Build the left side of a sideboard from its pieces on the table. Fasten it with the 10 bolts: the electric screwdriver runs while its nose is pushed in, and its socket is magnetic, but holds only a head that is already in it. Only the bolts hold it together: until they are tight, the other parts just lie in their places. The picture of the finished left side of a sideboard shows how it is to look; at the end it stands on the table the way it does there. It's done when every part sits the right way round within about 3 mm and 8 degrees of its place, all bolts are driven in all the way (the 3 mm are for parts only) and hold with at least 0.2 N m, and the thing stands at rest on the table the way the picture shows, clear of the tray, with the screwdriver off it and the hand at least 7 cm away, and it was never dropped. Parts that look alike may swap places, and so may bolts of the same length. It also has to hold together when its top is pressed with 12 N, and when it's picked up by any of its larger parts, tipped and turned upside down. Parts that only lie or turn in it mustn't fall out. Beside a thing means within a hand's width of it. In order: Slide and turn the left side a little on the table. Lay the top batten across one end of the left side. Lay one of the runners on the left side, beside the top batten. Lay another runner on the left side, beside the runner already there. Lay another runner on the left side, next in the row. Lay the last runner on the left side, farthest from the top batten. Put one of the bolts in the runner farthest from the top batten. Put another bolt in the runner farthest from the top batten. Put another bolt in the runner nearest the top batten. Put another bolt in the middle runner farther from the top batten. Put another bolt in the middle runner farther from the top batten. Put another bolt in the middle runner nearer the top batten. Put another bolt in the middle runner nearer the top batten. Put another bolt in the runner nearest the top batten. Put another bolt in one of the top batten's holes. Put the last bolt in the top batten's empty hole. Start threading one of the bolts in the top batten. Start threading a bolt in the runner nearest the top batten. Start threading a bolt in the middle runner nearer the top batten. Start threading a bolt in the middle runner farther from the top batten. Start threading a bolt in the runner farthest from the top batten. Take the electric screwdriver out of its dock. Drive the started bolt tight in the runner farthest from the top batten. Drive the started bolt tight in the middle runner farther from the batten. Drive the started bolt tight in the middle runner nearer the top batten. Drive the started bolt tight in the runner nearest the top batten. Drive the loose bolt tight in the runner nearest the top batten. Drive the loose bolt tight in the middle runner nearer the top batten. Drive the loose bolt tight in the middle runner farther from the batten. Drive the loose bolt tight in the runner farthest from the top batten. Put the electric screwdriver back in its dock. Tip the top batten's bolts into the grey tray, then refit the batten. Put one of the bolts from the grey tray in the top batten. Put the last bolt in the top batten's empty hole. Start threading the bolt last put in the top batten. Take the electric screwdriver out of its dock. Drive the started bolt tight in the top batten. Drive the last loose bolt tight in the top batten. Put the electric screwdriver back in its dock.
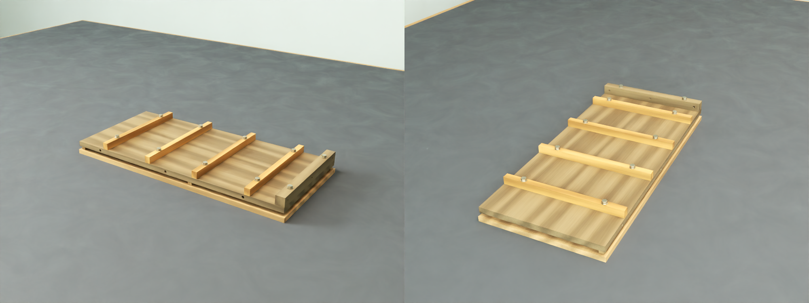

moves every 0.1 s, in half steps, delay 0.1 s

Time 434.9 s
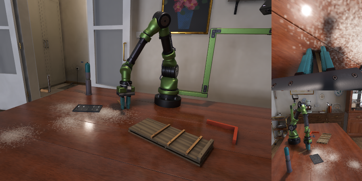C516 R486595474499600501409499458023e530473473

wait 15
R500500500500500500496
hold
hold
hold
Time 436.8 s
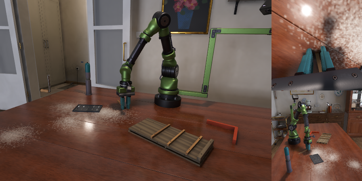C516 R486595474499600500410499457019e530473473

R500500500500500500496
hold
R500500500500500500496
hold
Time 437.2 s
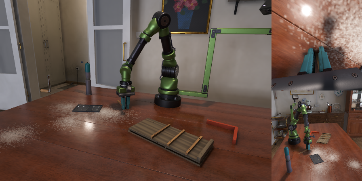C516 R486595474499600500410499457011e530473473

R500500500500500500497
hold
hold
hold
R500500500500500500497
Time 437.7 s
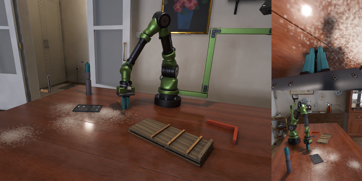C516 R486595474499600500409499457009e530473473

R500500500500500500506
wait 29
R500498500
R500494502
R500484500
R502472498500498502500
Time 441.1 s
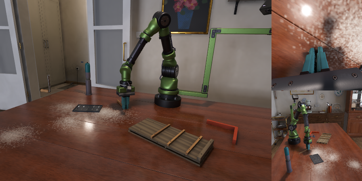C516 R486594474499600500410499457009e531472473

R508468491503490505500
R519468485509480508500
R528472476514470512500
R538478468520458515500
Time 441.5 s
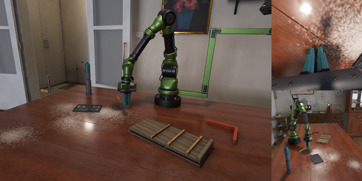C516 R488587471494600504415497448009e541468478

R544484465526450516500
R547484461528448515500
R551482460530448513500
R553484460533448511500
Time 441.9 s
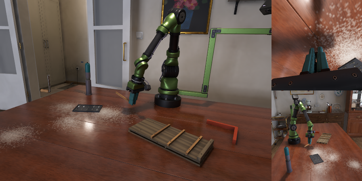C516 R498583463478596518440501420009e554467478

R553488462537450510500
R553488460539450506500
R551490460540452504500
R549494459542454503500
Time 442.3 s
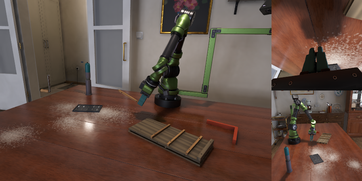C516 R510580454461586532474523406009e566471472

R549498459544456501500e542532454
R549504461547458499500e532534451
R551506462547460499500
R551506462549464498500
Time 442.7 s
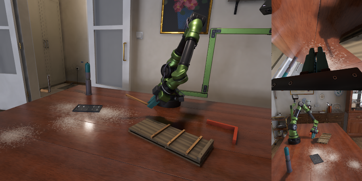C516 R521580445447572545504555416009e575479461

R551506460551466496500
R551508458554468494500
R549510459550472492500
R542512466546478493500
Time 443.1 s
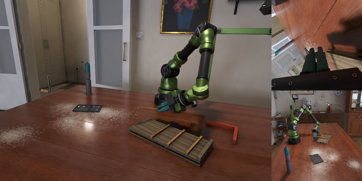C516 R533581436436554554524582448009e583491451

R530514475535482496500
R521520483525488496500
R511526492513494496500
R504528499504498499500
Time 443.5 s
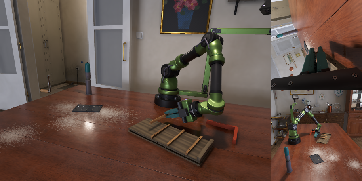C516 R539585431431542559532591472009e587501445

R500522500
R500514500
R500508500
hold
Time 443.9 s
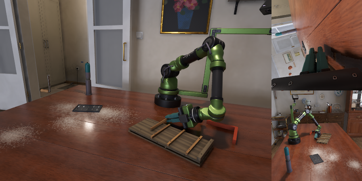C516 R539590431431542559532591473009e587503443

hold
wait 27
R500502500
hold
R500502498
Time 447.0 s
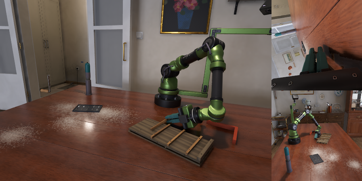C516 R539590431431542559532591472009e587503443

hold
R500502500
hold
hold
hold
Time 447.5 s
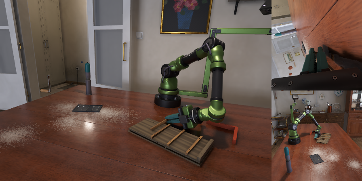C516 R539590431431542558531591472009e587503443

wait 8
R500502500500500500514
R500502500500500500510
hold
hold
hold
hold
hold
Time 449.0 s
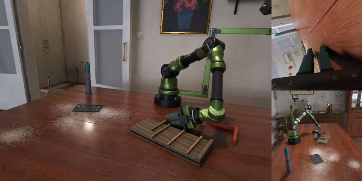C516 R539590431431542558532591472019e587504443

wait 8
R500500500500500498500
R500500500497500495500
R502500500491500491500
R502500500483500481500
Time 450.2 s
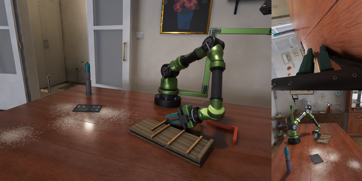C516 R539590431432546557535589470019e586501444

R500502500476500472505
R500504500469500465500
R502504500466500460500
R504502499464500458500
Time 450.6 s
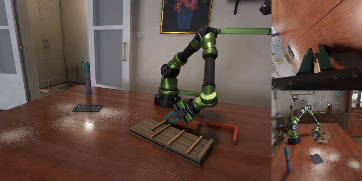C516 R540591431448573544556568453024e576486452

R502500498462502457500
R502498498462500457500
R505496497462500457500
R501494494464500458500
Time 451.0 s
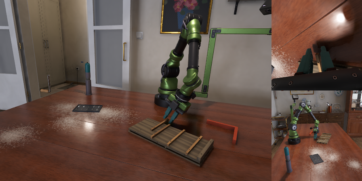C516 R540591431476595520572531438024e562473465

R495492491468500462500
R485492481476500472500
R475492470483500481500
R468496462489500490500
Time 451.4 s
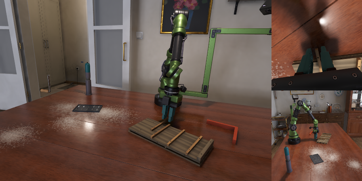C516 R538589428497600502576504435024e553470472

R466500460
R475504470
R483506479500500500500
R490508488
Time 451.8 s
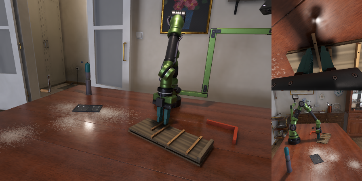C516 R532589420500600499576499435024e549471468

hold
R500502500
R500502500
hold
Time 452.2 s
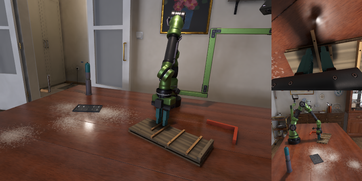C516 R531590419500600499576499435024e548472466

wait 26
R500500500500500500496
hold
hold
hold
R500500500500500500496
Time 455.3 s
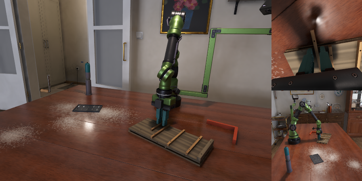C516 R531590419500600499576499435020e548473466

hold
R500500500500500500496
hold
R500500500500500500497
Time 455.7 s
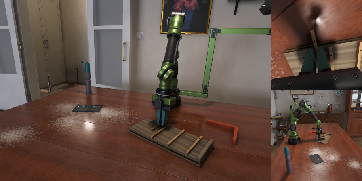C516 R531590419500600499576499435011e548473466

hold
R500500500500500500497
hold
hold
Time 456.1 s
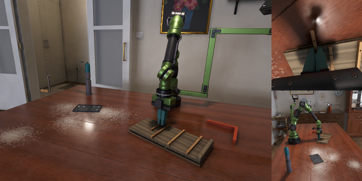C516 R531590419500600499576499435006e548473466

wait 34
R500498500
R500492500
R496486499
R488480498
R477476494
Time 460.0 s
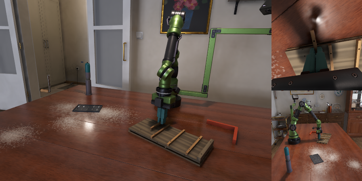C516 R530588419500600499576499435006e549472467

R459478491
R447488491
R447502491
R457512493
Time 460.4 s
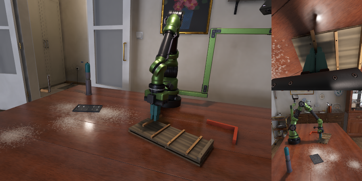C516 R520585417500600499576499435006e545472467

R476518496
R492518499
R498514500
R500510500
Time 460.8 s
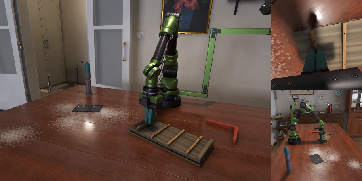C516 R516589417500600499576499435006e543474464

hold
hold
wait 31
R500502502
R500504502
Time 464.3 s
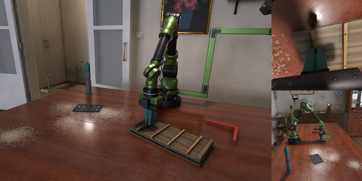C516 R516589417500600499576499435006e543475463

R500506500
hold
R500504500
hold
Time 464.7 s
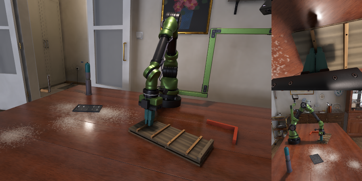C516 R516590417500600499576499435006e542475463

R500504500
R500506500
hold
R500500500
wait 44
R500500500500500500512
hold
hold
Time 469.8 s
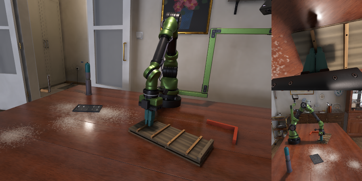C516 R516590417500600499576499435006e542475462

hold
hold
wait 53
R500496500
R500492500
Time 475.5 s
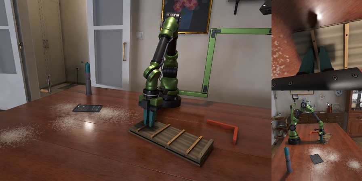C516 R516590417500600499576499435018e542475463

R498484502
R491474505502498500540
R476468510506494499540
R461466518510490500540
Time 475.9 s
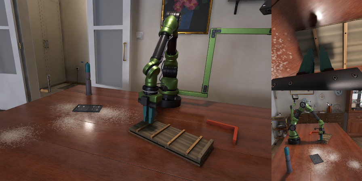C516 R514585418500600501577501437018e542473465

R441468527512484500540
R424472534516480499540
R419474540519480497540
R418474541519480497540
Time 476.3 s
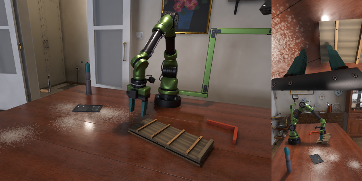C516 R499578425500599513585506448068e537474466

R418472541519480497500
R416472541519480497500
R414476541519480495500
R414484543519480493500
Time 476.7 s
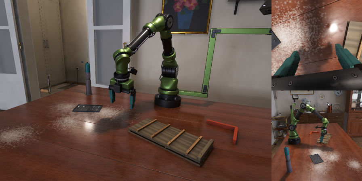C516 R480572434500596527592510463094e530478464

R416492541519480493500
R417498539519480495500
R414502541517480493500
R414504541518480491500
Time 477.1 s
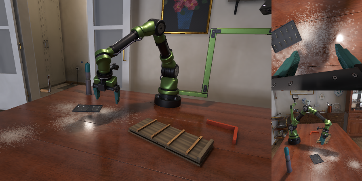C516 R461571444501591541597508479094e519486460

R412506541518480491500
R412506541520482491500
R419506540517484493500
R428506533513484492500
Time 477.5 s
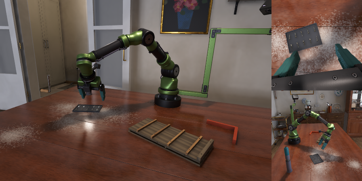C516 R442572452501585553600503493094e506498457

R445504526511488494500
R465502517509492495500
R482502509
hold
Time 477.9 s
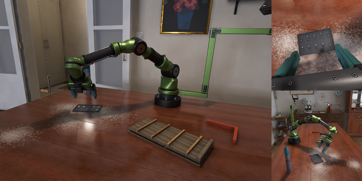C516 R434573457501581559600499499094e500506457

hold
R500500498
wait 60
R500500500500500500460
R503502507502500500460
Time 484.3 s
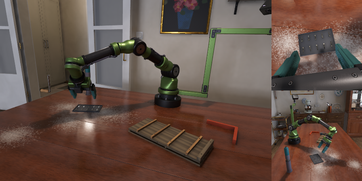C516 R434573457501581558600499499094e500506457

R507508517502500500460
R511516534504502501460
R514526549508504501460
R521536558510504500471
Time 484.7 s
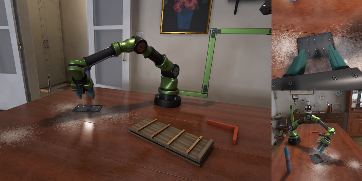C516 R436577464501579562600500498054e501503458

R525544561510504500500
R520542552510502502500
R513536534506502501500
R507526517504502501500
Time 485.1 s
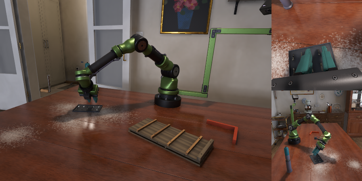C516 R440586474502575566600501496028e502502458

R503516507
hold
hold
R500500500
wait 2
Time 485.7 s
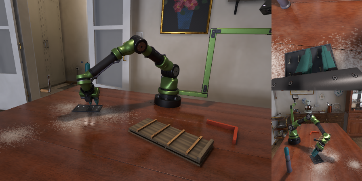C516 R440588475503574567600501495028e501503458

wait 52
R500500500500500500485
R500502500
R500506500
R500510500
R500510500
R500512500
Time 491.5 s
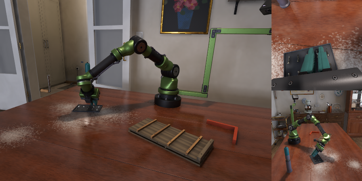C516 R440589475503574567600501495013e501504457

R498512500
R498510500
R500508500
R500508500
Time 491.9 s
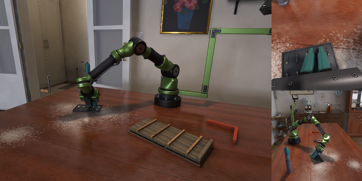C516 R440592475502574567600501495013e500506457

R502506500500500500487
hold
R500504500
hold
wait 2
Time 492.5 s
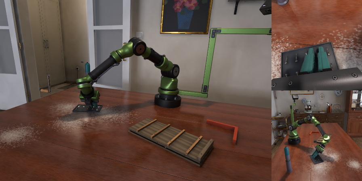C516 R440592475503574567600501495008e500506457

hold
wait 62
R500502500
R500496500
R505486497496500497500
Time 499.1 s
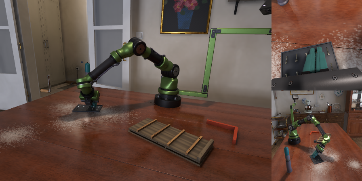C516 R440592475503574567600501495006e500506457

R512476490493498493500
R525470474488496488500
R539468458479492482500
R552468444472488475500
